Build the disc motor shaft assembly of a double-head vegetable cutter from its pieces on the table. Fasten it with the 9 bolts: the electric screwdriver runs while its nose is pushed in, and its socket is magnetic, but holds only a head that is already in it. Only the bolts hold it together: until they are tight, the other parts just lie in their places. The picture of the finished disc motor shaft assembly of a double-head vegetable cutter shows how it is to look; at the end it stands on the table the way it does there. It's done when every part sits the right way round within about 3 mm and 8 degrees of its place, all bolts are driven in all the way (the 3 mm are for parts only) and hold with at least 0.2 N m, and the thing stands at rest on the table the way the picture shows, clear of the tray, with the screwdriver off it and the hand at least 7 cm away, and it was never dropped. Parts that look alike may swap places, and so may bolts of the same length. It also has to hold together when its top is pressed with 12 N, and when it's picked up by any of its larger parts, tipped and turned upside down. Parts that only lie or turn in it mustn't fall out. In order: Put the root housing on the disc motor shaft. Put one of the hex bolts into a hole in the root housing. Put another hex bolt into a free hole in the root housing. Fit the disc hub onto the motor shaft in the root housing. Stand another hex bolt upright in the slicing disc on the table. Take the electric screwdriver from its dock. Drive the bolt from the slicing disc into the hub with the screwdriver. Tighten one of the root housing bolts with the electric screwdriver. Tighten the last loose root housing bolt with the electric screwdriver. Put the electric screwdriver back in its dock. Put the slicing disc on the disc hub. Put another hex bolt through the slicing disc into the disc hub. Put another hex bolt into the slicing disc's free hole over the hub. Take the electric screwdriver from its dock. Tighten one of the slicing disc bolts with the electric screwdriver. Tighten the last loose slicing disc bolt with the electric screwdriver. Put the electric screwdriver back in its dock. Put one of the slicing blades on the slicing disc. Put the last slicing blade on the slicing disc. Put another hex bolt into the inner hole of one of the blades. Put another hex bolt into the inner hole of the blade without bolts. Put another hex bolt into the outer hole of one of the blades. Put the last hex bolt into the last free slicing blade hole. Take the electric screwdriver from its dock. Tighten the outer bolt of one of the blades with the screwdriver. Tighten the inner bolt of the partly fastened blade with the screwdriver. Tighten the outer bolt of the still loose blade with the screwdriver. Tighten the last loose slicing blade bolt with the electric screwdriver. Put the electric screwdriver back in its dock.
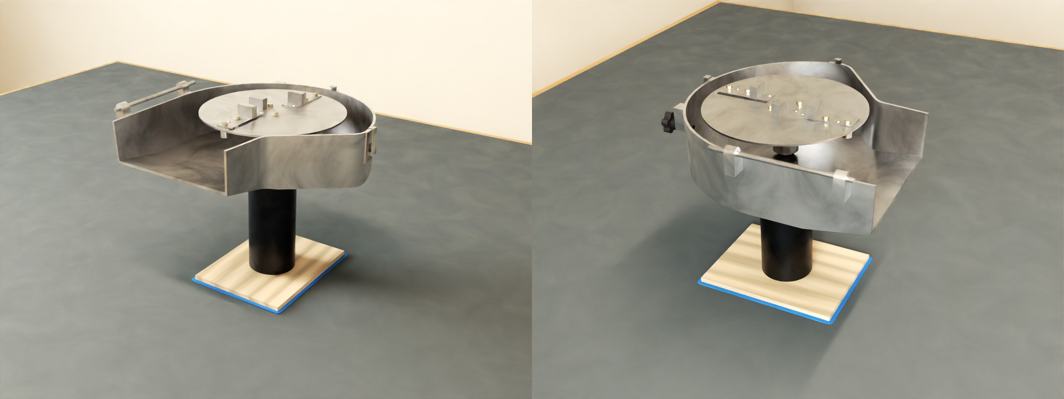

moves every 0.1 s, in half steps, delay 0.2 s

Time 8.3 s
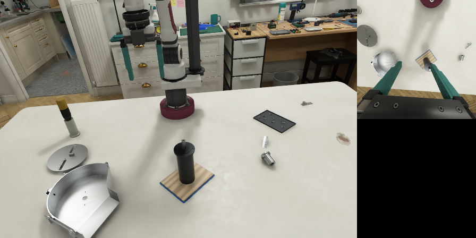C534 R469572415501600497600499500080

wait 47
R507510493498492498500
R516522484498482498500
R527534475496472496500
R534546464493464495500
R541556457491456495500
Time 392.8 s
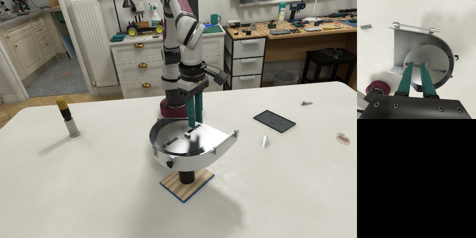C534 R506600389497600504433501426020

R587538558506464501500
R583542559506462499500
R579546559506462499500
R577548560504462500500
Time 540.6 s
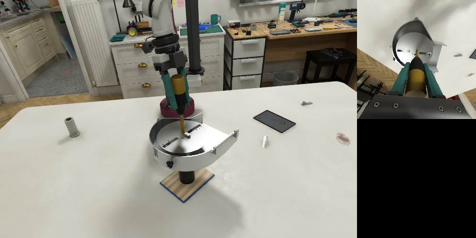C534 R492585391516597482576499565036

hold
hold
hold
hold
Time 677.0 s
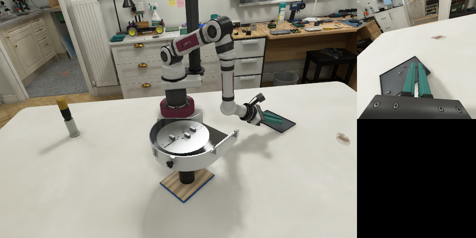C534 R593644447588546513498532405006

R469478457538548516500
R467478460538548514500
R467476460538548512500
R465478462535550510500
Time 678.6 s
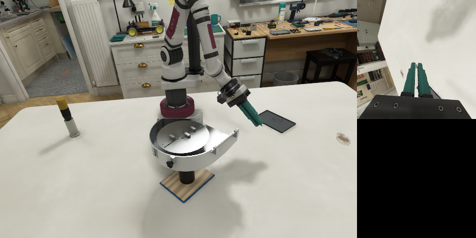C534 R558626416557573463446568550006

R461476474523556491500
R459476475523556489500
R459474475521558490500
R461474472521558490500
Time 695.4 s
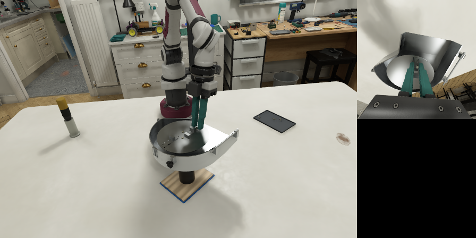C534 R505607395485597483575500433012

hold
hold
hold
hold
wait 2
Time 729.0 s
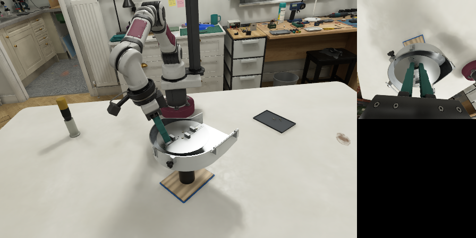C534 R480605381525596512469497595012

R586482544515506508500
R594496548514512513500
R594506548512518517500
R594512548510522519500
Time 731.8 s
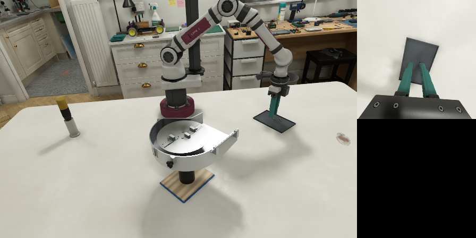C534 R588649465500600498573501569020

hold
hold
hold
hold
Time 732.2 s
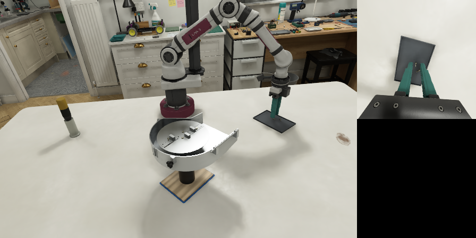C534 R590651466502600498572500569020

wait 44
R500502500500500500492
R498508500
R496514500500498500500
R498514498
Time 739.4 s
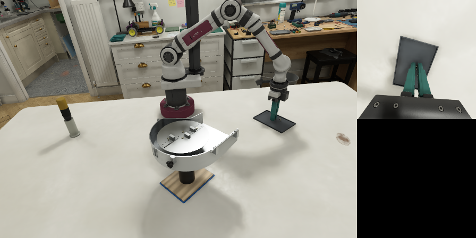C534 R589655466502600499572499570006

R498490500500470500500
R498496498500448500500
R498500496500434500500
R500500498500426500500
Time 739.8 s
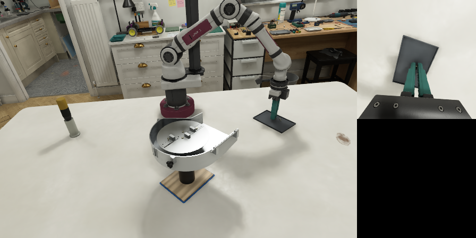C534 R589653465503600499564499577006

R500500498500422500500
R500502498500420500500
R502502498500422500500
R502500498500424500500
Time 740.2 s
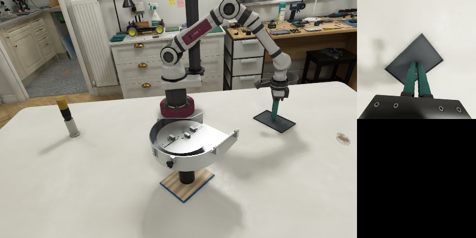C534 R588653464503600500515499599006

R502500498500428500500
R502500498500434500500
R502500498500440500500
R500500498500448500500
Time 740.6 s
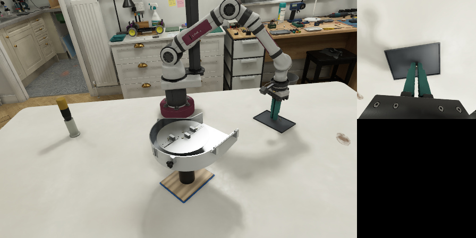C534 R588653462502600502458499591006

R500500498500458500500
R500500500500468500500
R500504500500478500500
R500508500500488500500
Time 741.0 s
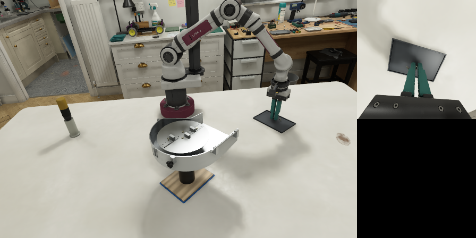C534 R589653461501600503426499567006

R500510498
R500508500500498498514
R500504500500500498508
hold
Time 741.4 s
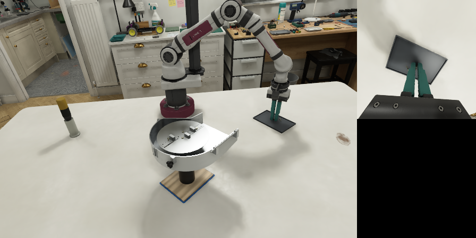C534 R589655460500600503419499559006

hold
hold
hold
hold
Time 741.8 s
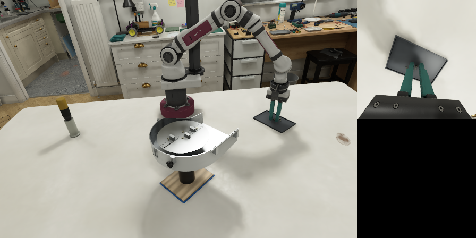C534 R589655460501600503419499559014

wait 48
R500500500
R500488500502506502500
R500480500504514504500
R500484500509530507500
R498492500513544511500
R496496502518554512500
R494498505519558512500
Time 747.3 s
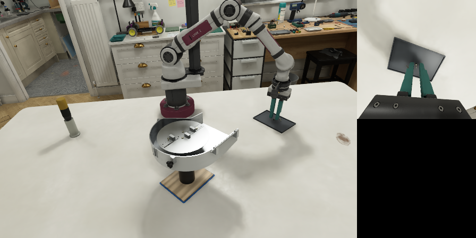C534 R589652461499600506427495568014

R494498505520558514500
R496498502518558516500
R498500502518558516500
R498500504520558516500
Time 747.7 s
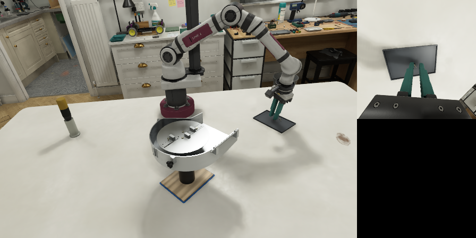C534 R587651462495598521463478590014

R498498502522556518500
R498498502522556520500
R500498504520556520500
R500498502522556520504
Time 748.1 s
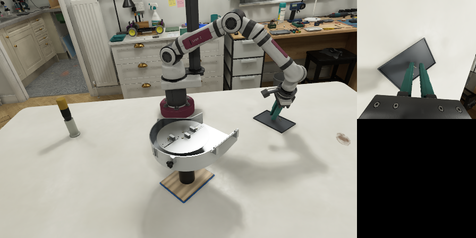C534 R587651464496592538508462592014

R500496502522556520500
R500496502525554521500
R500498502525554521500
R502498502527554521500
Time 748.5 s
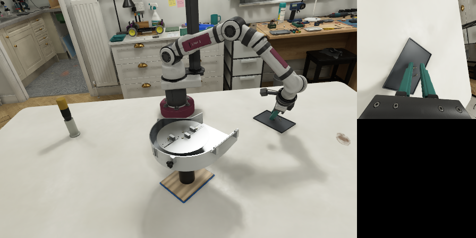C534 R587650466502584553551453572018

R502496502527552521500
R502496500529550523500
R502496498531550523500
R502496498531550523500
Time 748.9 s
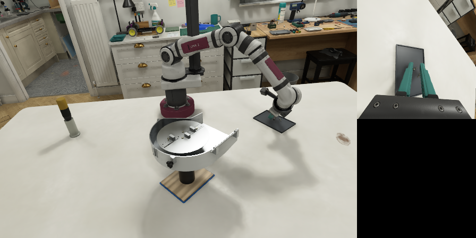C534 R588648467514574566582454535018

R504496500533550522500
R504496500535548522505
R504496498535548520500
R504498498535546520500
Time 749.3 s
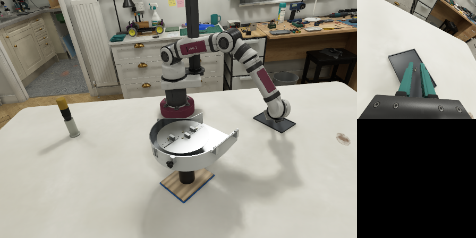C534 R590647466529560574594467490018

R504500496534540518497
R504502496532534514500
R504506496523524511500
R502510498513514507500
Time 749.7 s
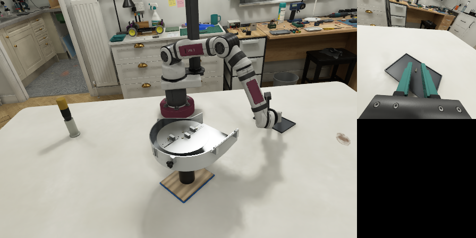C534 R591646465547546575587489453023

hold
hold
R500500500500500500500
hold
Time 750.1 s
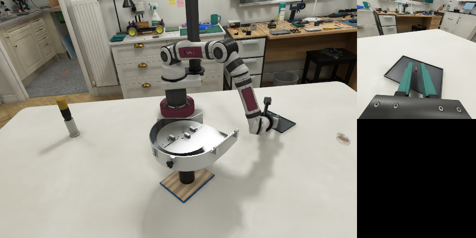C534 R592647465554540574581500441020

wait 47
R500502500500500500492
R500506502500494500500
R500508502500490500500
R500508500
R498508500500498500500
R500508500
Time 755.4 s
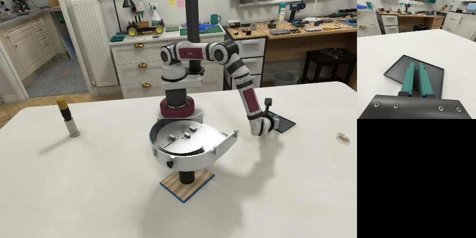C534 R592648465551540576583500445012

R500508500
R500508500
R500506500
hold
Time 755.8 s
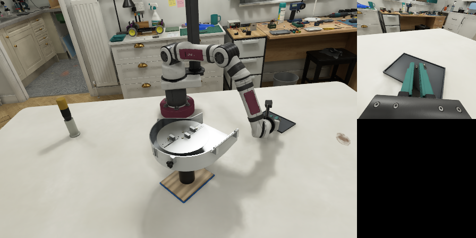C534 R592650465550540577584500445012

R500504500500500500488
hold
hold
hold
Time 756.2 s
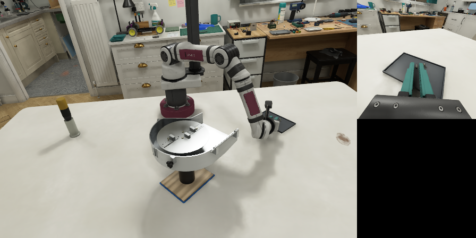C534 R592651465550539577584500445012

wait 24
R500496500
R498478498496500502500
R492462485494498505500
R479458458491494509500
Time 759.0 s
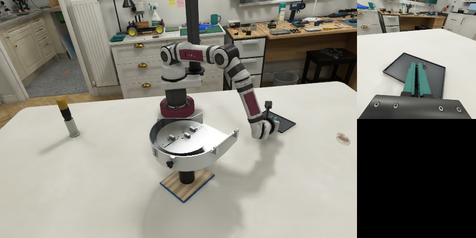C534 R592650465550539577584500445006

R464456436485492514500
R453450425482492518500
R447448422478492521500
R443452422476494523500
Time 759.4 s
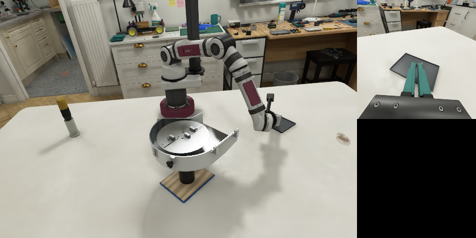C534 R587641456546548575585501447006

R436454421475496525500
R431452423473498525500
R425452424471500526500
R421452427471500526500
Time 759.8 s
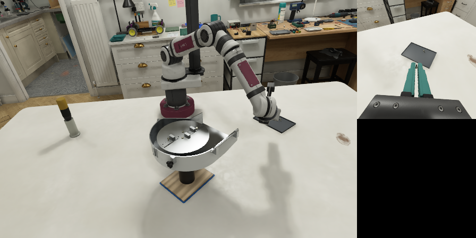C534 R575631439534567566586506450006

R420450431471502526500
R418450435469506526500
R418452439467508528500
R417450443467508528500
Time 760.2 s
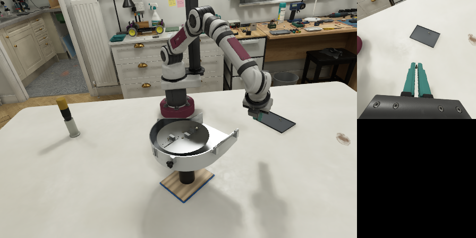C534 R558621424521585549584510446006

R411448448465510526500
R410448450465512526500
R406448452463514526500
R402450455463514526500
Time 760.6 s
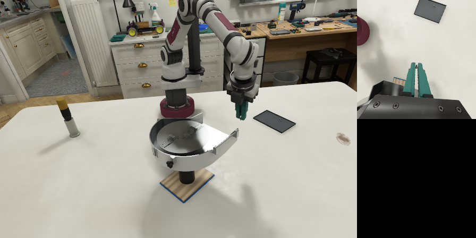C534 R540610411507597524577510437006

R401456459463516526500
R408468466465516524500
R429488478474512517500
R463514490487506510500
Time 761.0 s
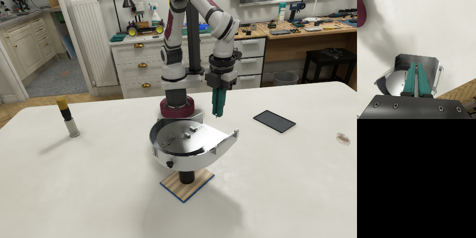C534 R519600401490599497568504427006

R490526499
R500518502498500502500
hold
R500500500
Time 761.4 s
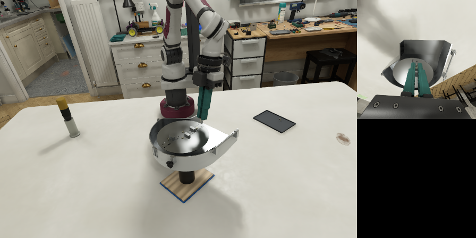C534 R509602398482597486563501423006

hold
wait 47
R500502500
R498508498
R498510498
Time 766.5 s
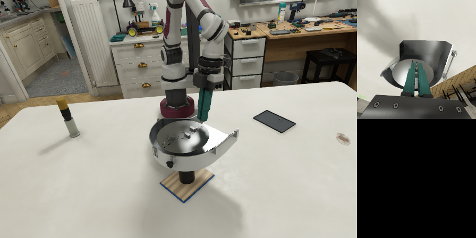C534 R510603398482597485563500423006

R500510500
R502510500
R500508500
R500506502
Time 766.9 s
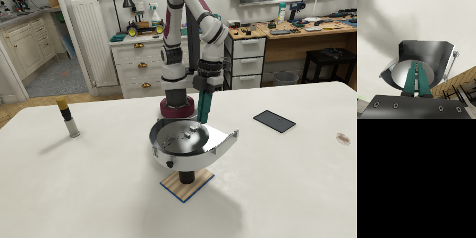C534 R509605398482597485563500423006

R500506500
R500506500
R500506500
hold
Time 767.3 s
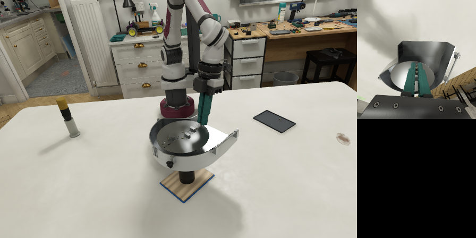C534 R509606398482597485563500423006

hold
hold
hold
hold
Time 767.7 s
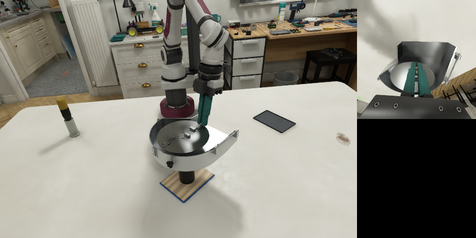C534 R509607398482597485563500423006

hold
hold
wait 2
R500500500500500500515
R500500500500500500506
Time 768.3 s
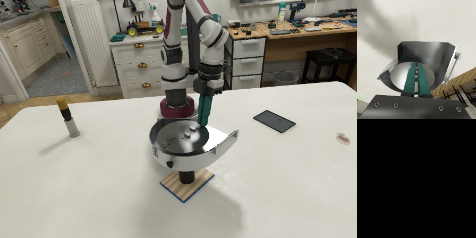C534 R509607398482597485563500423006

hold
hold
hold
hold
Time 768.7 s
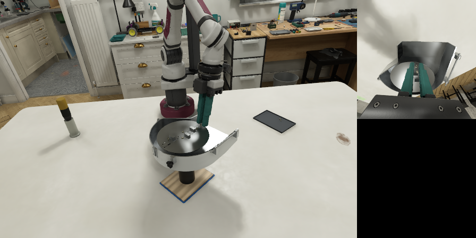C534 R509607398482597485563500423012

hold
hold
hold
hold
